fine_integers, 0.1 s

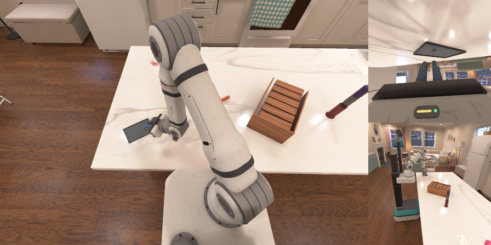R 423 336 52, 39 73 -56, -90 44 -4, 12. Base. Head 0 58. Camera -7 150 759, 53 0 -85, 0 -100 0
42315,33640,5200,-11969,18816,5838,1212,0,0,0,11,10101

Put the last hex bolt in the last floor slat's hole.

41720,34802,3871,-11699,19131,6017,1212,-19,0,0,10,10099
